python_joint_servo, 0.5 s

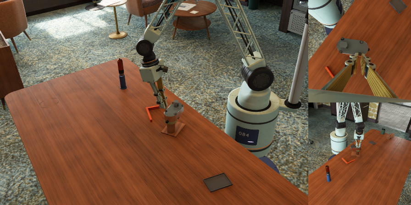R joints 63 22 124 10 47 -154, 301 -444 184, 2 24 -97, 99 -13 -1, 10. Torso joints 21. Base. Camera 1588 110 1161, -74 -35 -57, -39 92 -6
arm.servo_j([1.105, 0.383, 2.158, 0.178, 0.815, -2.681])
arm.gripper.move(0.010)
torso.move(0.021)
base.move(0.000, 0.000, 0.000)

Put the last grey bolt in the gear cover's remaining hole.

arm.servo_j([1.105, 0.388, 2.161, 0.178, 0.806, -2.682])
arm.gripper.move(0.000)
